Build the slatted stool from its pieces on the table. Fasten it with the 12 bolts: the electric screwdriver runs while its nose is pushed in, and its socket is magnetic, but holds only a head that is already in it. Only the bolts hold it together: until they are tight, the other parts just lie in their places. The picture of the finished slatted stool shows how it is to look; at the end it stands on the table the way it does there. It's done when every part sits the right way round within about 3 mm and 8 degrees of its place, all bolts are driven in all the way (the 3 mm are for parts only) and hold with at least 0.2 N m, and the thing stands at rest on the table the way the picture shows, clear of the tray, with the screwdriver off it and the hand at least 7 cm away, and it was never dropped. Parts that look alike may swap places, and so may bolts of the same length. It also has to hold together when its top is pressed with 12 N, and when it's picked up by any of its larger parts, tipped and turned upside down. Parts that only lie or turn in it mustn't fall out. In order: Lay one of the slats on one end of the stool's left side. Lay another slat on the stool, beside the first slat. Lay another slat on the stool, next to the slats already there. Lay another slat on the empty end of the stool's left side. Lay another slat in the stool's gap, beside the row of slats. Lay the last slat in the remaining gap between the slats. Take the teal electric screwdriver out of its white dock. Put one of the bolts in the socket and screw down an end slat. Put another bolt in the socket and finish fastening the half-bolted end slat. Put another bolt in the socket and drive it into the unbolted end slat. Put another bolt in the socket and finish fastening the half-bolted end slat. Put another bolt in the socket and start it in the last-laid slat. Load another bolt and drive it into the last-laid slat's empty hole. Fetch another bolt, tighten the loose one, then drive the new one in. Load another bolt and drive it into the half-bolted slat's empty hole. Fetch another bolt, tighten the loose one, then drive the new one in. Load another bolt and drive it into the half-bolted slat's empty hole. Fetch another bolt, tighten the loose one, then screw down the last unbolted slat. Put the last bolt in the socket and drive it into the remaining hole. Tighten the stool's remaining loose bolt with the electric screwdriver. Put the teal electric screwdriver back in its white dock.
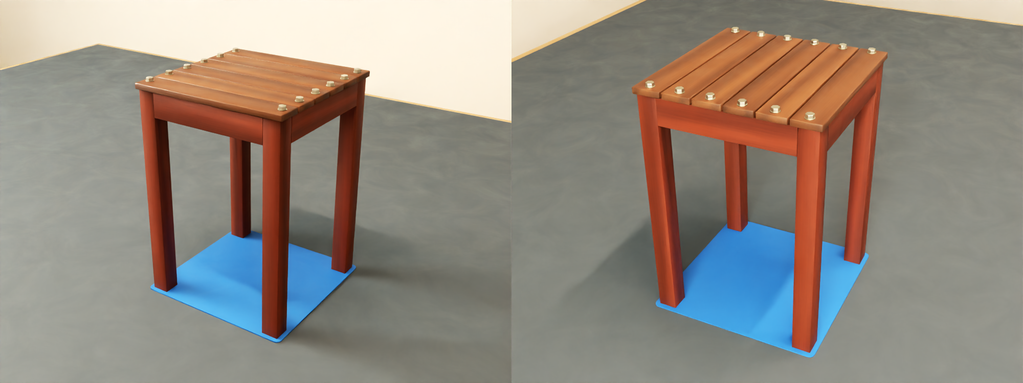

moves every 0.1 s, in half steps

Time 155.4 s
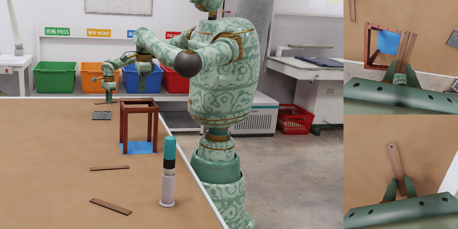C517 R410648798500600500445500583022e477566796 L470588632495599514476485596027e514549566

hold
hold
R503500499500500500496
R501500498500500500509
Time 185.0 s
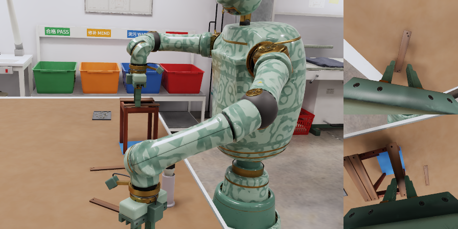C517 R469599607499600502524503403022e479542678 L488636439499600500563500578032e551557464

R500508500
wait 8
R500502500
hold
hold
hold
R501502498
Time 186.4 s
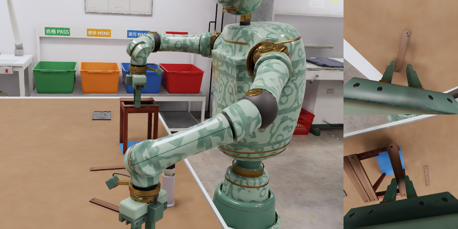C517 R469599607499600502524502403022e479542678 L488636439499600500563500578032e551557464

R503502499
hold
hold
R503502503
hold
R501502503
hold
R499502502
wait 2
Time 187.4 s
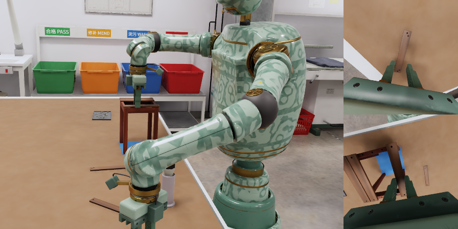C517 R469599607499600502524502403022e479543678 L488636439499600500563500578032e551557464

R502502501
hold
hold
hold
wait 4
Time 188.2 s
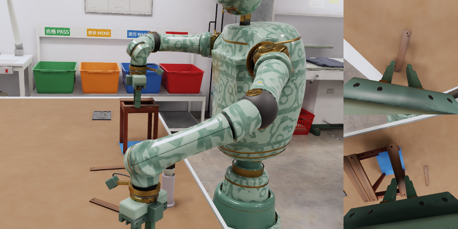C517 R469599607499600502524502403022e479542678 L488636439499600500563500578032e551557464

Re500438496
hold
hold
hold
hold
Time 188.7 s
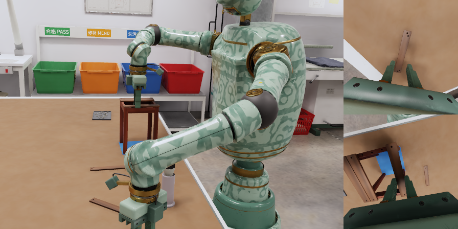C517 R469599607499600502524502403022e479535677 L488636439499600500563500578032e551557464

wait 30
R501500503
R501494503
R501484503
R501464503502500501500
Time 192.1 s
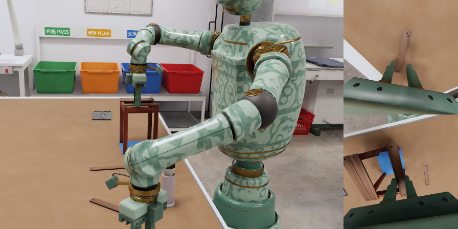C517 R469597607499600502524502403022e479534677 L488636439499600500563500578032e551557464

R502446505504500500500
R501432513508500501500
R499428528512500503500
R498444549515500505500
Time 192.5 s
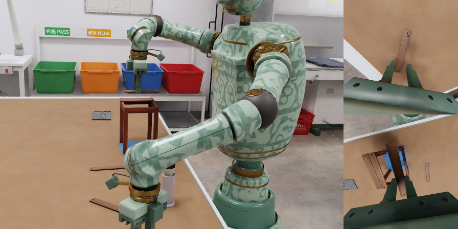C517 R468584612497600509524509403022e480525678 L488636439499600500563500578032e551557464

R498470565516500503500
R498506565516500503500
R497536557516502503500
R498546539514502504500
